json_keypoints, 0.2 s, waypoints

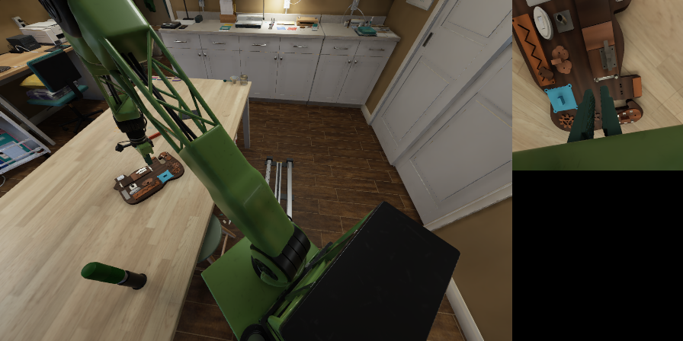R 777 183 58, -2 14 -99, 99 14 0, 12. Base. Camera -3 146 710, 48 -41 -78, -65 -76 0
{"arm": {"points": [779.3, 165.2, 176.2, 761.3, 180.3, 57.5, 792.9, 184.8, 57.6]}, "base": [0.0, 0.0, 0.000]}

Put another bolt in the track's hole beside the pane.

{"arm": {"points": [779.2, 166.6, 175.3, 761.4, 180.2, 56.3, 793.1, 184.7, 56.4]}, "base": [11.5, -13.3, 0.021]}
